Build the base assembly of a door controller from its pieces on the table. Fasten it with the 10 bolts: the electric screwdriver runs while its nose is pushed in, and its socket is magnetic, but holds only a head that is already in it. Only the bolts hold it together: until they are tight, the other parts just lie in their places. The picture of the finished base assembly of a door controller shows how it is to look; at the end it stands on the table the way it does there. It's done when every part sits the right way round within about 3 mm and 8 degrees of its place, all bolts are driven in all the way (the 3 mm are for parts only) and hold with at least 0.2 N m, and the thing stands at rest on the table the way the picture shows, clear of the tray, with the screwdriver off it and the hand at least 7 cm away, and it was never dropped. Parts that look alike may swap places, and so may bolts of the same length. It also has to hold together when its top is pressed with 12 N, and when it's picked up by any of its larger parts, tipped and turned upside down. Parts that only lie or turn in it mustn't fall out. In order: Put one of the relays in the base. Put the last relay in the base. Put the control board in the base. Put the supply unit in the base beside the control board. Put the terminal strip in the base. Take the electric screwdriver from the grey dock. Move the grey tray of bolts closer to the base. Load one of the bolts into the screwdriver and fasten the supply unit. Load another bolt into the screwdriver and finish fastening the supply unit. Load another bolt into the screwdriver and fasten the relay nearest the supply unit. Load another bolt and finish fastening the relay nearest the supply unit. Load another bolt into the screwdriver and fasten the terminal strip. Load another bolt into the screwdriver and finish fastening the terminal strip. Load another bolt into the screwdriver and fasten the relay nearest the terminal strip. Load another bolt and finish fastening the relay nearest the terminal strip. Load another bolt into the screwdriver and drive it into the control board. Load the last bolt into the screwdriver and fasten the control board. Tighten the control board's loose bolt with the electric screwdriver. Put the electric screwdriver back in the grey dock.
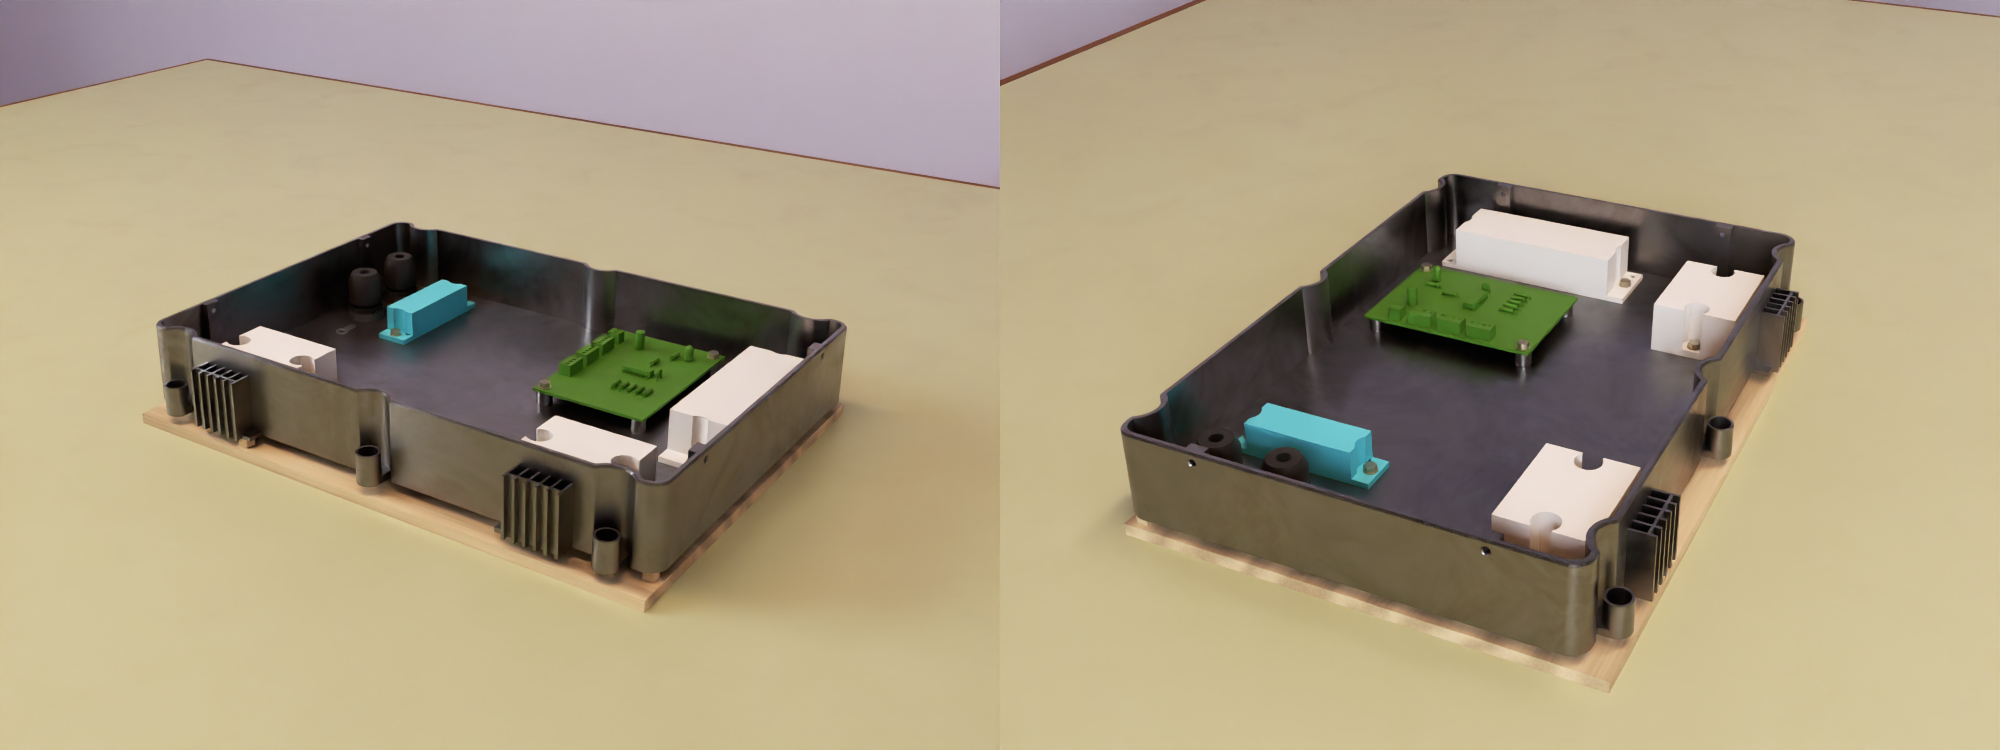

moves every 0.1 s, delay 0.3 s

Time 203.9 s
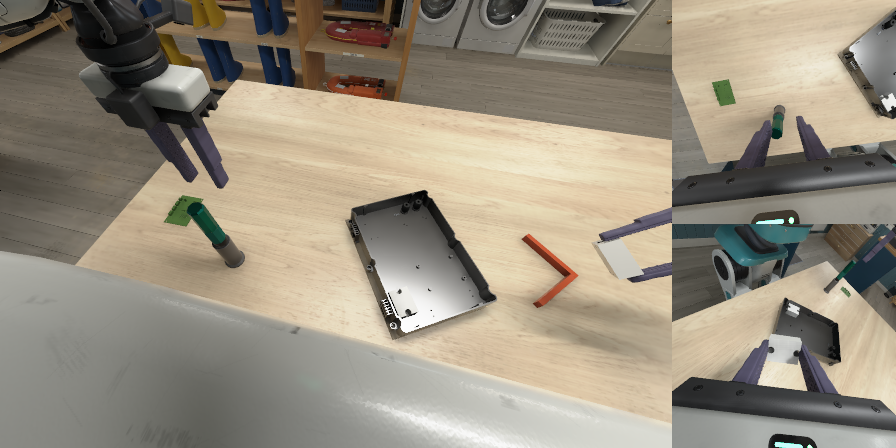C557 R604585292423564494468470590055e633540224 L447579322501600500597499476046e380524289

R466472513492505515500
R466472512492504515500
R470476510493504514500
R476481509494503511500
R484487506496502508500
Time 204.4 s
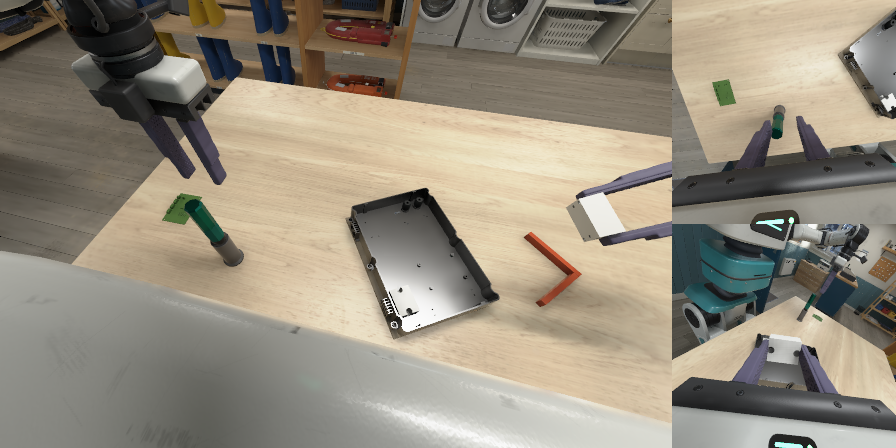C557 R585568299408538492483478596055e632540230 L447577322501600500597499476046e380523289

R490493504497501505500
R496497502
hold
hold
hold
